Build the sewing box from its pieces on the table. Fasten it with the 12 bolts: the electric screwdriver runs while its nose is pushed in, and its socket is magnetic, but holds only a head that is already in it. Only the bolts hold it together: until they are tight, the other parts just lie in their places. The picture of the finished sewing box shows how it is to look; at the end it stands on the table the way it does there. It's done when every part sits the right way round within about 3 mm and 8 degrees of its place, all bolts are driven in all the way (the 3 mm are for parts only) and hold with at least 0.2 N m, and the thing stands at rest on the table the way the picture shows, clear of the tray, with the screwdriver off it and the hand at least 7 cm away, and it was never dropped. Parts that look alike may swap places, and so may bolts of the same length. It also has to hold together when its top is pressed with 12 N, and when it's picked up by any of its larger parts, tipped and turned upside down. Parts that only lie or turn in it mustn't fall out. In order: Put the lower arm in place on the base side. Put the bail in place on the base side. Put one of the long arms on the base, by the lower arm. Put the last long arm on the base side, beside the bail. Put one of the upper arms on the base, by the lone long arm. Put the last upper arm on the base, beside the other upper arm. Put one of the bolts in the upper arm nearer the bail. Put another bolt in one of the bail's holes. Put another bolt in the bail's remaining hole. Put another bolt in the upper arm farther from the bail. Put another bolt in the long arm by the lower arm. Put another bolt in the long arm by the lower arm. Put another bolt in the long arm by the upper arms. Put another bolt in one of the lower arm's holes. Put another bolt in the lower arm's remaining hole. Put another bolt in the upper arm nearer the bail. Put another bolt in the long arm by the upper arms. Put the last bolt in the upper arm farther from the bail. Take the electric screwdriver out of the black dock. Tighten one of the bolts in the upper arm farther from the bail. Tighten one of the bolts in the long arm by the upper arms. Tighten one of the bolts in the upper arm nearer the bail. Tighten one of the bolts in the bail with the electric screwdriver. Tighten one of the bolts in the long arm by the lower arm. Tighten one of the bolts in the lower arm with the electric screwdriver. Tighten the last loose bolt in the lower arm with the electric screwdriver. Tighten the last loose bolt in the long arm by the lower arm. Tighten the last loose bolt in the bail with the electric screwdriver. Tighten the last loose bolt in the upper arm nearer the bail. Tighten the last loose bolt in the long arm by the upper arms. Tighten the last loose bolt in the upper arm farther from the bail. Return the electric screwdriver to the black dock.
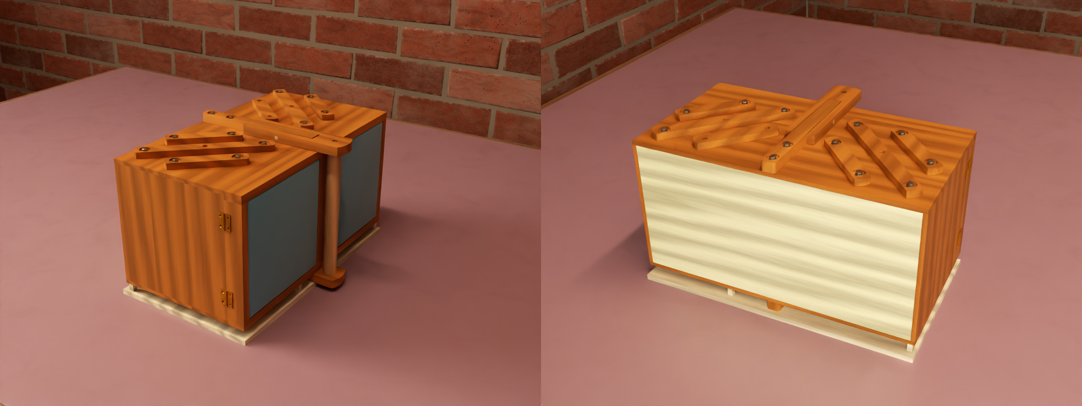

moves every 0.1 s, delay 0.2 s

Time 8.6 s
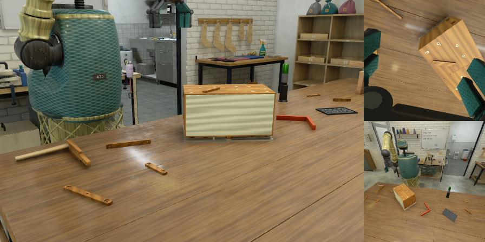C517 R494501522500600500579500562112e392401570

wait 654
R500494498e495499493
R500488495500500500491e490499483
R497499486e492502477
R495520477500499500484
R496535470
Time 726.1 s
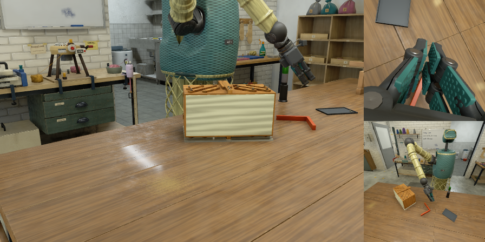C517 R630552574563578498496501400006e513419589

R485494492499511497500
R479492488498515495500
R472491484497520493500e494483513
R466490480496524492500
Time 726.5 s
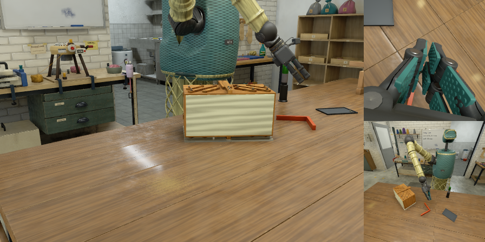C517 R623549570566574486479501402006e509414592

R464489482495526492500
R463489484494527493500
R463490485493527493500e512484514
R463491486492527494500
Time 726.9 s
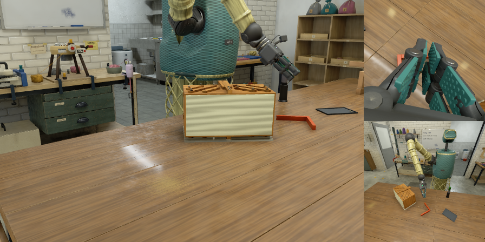C517 R609545562565565461448500414006e506408598

R463491485492528494500e503500499
R463492486491528495500e500507493
R464494486490528496500
R467494486490527497500e525504499
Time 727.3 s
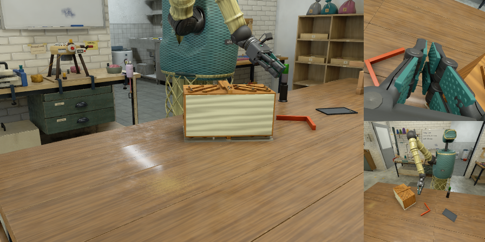C517 R593541556549554432419500441006e508404601

R468493488489527498500e519509494
R467493488489528499500e508518485
R465494486489528500500
R465495484489528501500
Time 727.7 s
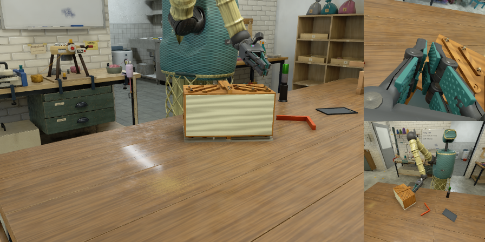C517 R578538550521540411403498477006e512407599

R469494486489527502500
R471495488489527503500
R475499489491524503500
R481504490493519503500e522517492
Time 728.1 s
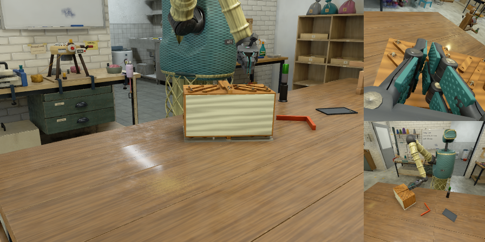C517 R563535544483526405401497517006e517413594

R490509494495512502500
R497512498497506501500
R500511500
R500508500
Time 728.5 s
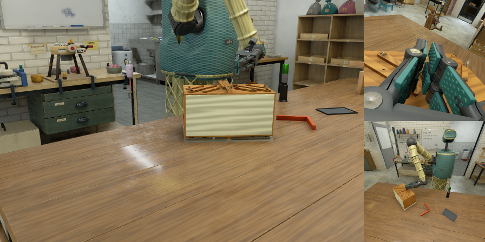C517 R554536540457515411410497543006e525420590

R501504500
hold
hold
hold
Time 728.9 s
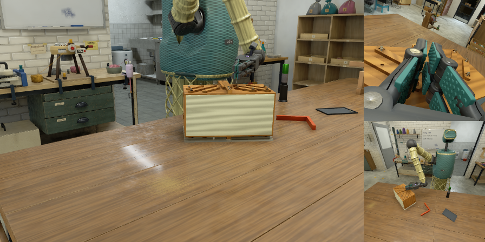C517 R554540540455514412411497545006e527423588

hold
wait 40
R500502502
R501504503
R501504502
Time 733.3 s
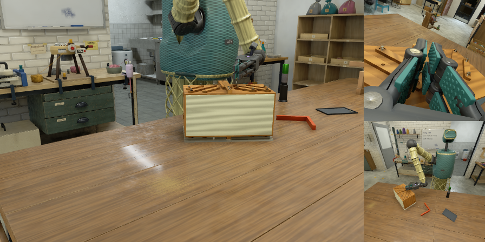C517 R554540540455514412411497545006e527423588

R500502500
R500501500
R500501501
hold
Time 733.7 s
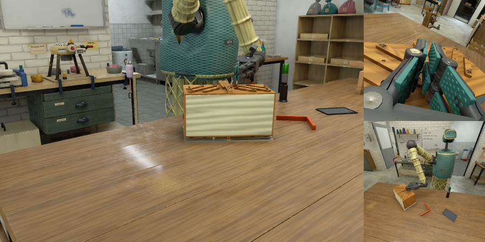C517 R554541540455514412411497545006e528425588

R500501500
R500502500
R500502500
R501502501
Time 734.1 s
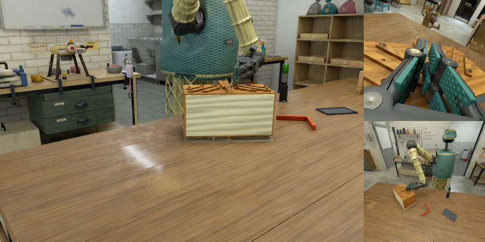C517 R554542540455514412411497545006e528425588

R501502501
R501503501
R502504500
R502504500
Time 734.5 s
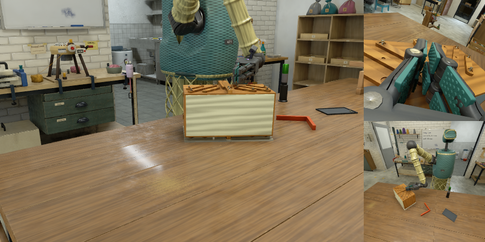C517 R554543540455514412411497545006e529426587

R501502501
R500498501
hold
hold
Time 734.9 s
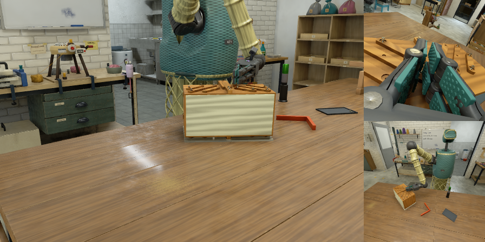C517 R554544540455514412411497545006e529427587

R501500500
hold
hold
hold
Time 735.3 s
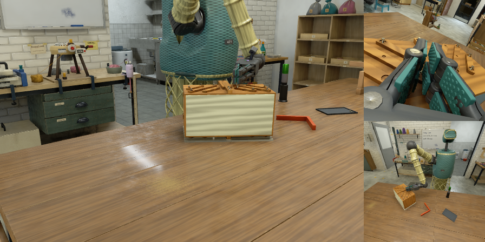C517 R554544540455514412411497545006e529427587

hold
hold
hold
hold
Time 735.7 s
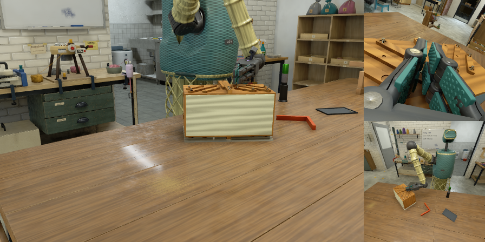C517 R554544540455514412411497545006e529427587

hold
hold
hold
hold
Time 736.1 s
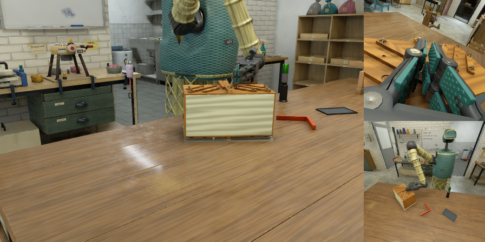C517 R554544540455514412411497545006e529427587

hold
R501499501500500500507
hold
R501495501
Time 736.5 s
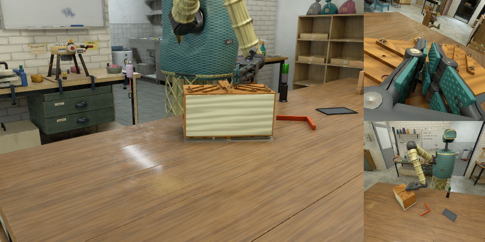C517 R554544540455514412411497545006e529427587

R502485502501498499500
R507480505502494499500
R516487509505487497500
R525498511508480496500
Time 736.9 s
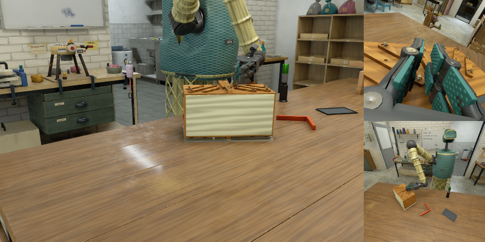C517 R555540541457516411410497543013e528424588

R528504512509476496505
R529505513510474497504e480485508
R531505514510473498500
R533504514510473499500
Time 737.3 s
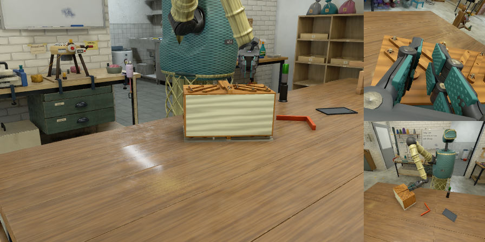C517 R566539545485527405401499515019e521417592

R534504513511472499500e472490505
R534505512511472500500
R534506512510472502505
R535507513509472503504
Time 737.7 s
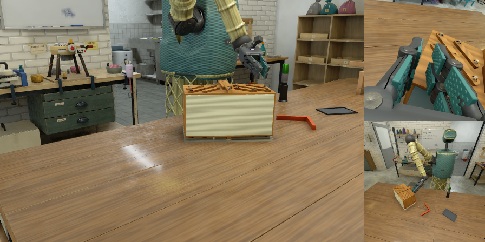C517 R580541551523541412403501476017e512412594

R536507514509472503500e477501500
R536507514509472503500
R537507514508472505500
R537508514507471506500e491509493
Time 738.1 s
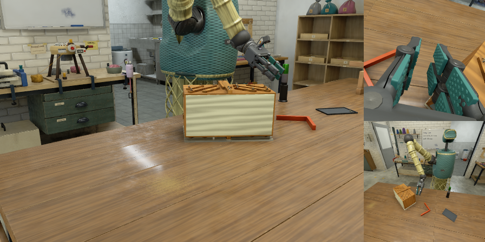C517 R595544557552553433420502440021e502411594

R537509515506471506500
R537509516505472506500
R536509515504473507500
R533508513503476507500
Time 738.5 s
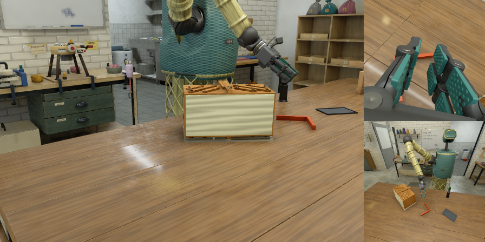C517 R611547563568563463450503413021e499414592

R527506511501480505500
R520504508501485504500
R514503505501489503500
R514503505500490503500
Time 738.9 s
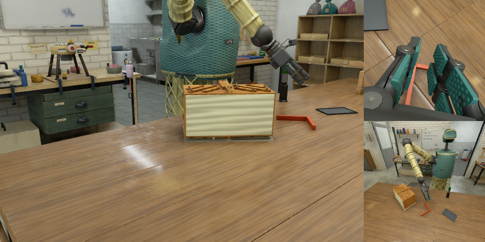C517 R624551568570570487480503402021e502421587

R517505508499487504500
R524507511499483505500
R532510514499478506500e522523488
R537512517498475508500e531525489
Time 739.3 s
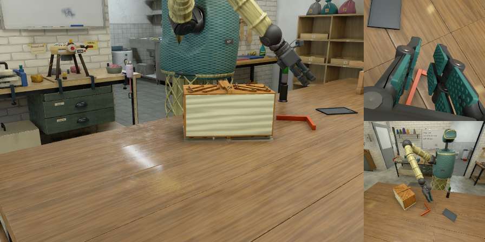C517 R630552571567574499498501400021e506425585

R537513520496473508500
R536512522494473508500
R535512521494474507500
R535513520493474507500
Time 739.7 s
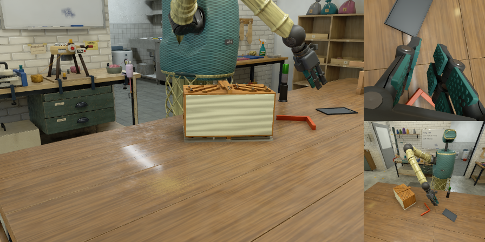C517 R646558579554582519535499406021e519434581

R535514520492474506500e549517506
R536514521491474505500
R536514520490475505500
R535515519489475504500e551512516
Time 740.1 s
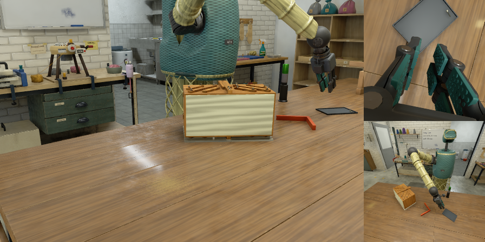C517 R661563587536589528568495427021e540441582

R534516520488475503500
R532517519487475502500e546512520
R531517520487475501500
R530516519487475500500
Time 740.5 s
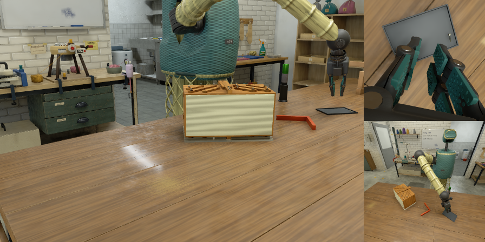C517 R676570596521595524591490459021e562447589

R528515518486476500500
R524515516487478499500e532507522
R520516513489481498500
R513518508492486498500
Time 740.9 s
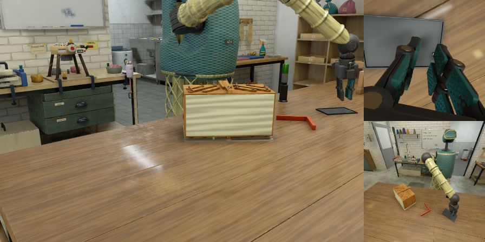C517 R688577604513598511599487497021e580451599

R507518504
R502515502498498499500
R500510501
R500505501
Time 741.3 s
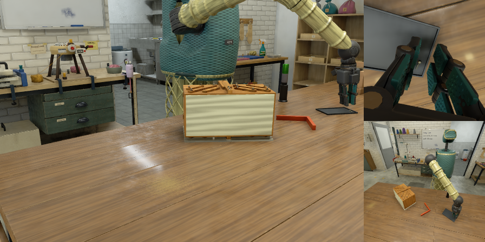C517 R693585606514599504598486515021e588455604

hold
hold
hold
hold
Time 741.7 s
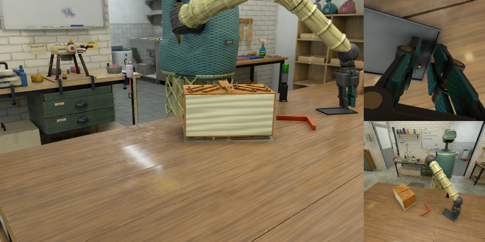C517 R693587607514599504598485515021e589457605

R500500500
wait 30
R501501500500502500492
R501503499500504500500
R501504499500506500500
R501505498500506500500
R501505499500504500500e502505499
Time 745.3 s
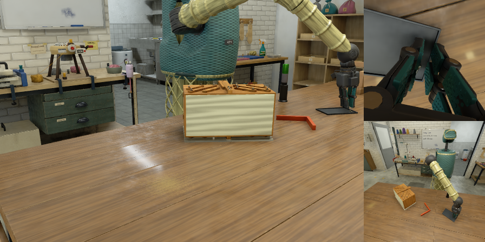C517 R693587607515599503598485513013e590457605

R501506499500502500500
R501506499500501500500
R501505500500501500503
R500500500500500500497
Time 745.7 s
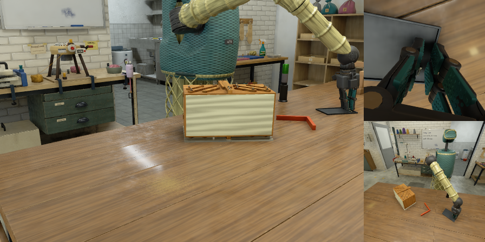C517 R694590606515599503599485506013e591458605

hold
R500500501
hold
hold
